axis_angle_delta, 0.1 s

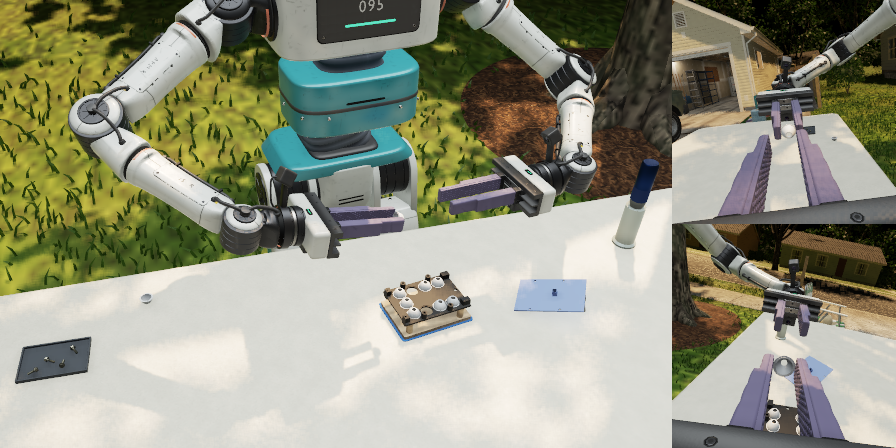R 425 -72 205, -1 98 -19, 100 2 5, 24. L 430 37 220, 0 -100 1, -100 0 0, 30. Base. Camera 1190 -456 831, -75 28 -60, 35 94 0

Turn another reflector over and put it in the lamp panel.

right position: 0.6 4.0 1.6; rotation: 0.97 0.24 -0.06 7.9; gripper: 2.1
left position: 0.0 0.0 0.0
